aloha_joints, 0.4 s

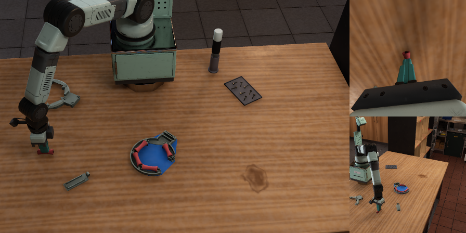R joints 43 62 -1 89 3 29 -130, 385 -396 30, 0 0 -100, -100 10 0, 0. Camera 1486 -98 1429, -65 11 -75, 12 99 4
[0.746, 1.083, -0.023, 1.549, 0.050, 0.506, -2.272, 0.00]

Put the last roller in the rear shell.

[0.764, 1.069, -0.019, 1.595, 0.044, 0.475, -2.283, 0.00]
